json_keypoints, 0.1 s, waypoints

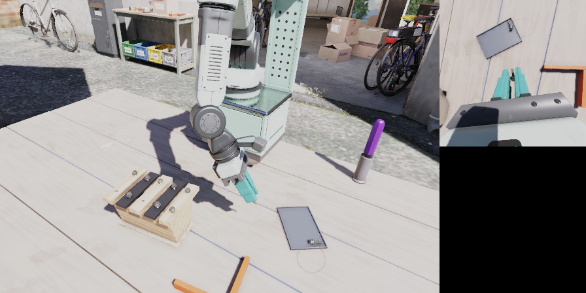R 330 205 127, -18 47 -87, 93 36 0, 14. Camera 817 419 596, -72 -45 -53, -55 84 2
{"arm": {"points": [351.2, 148.9, 231.4, 314.1, 198.8, 127.4, 345.4, 210.9, 127.5]}}

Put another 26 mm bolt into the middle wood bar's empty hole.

{"arm": {"points": [380.6, 126.5, 272.3, 361.3, 157.2, 157.4, 380.5, 163.0, 157.5]}}
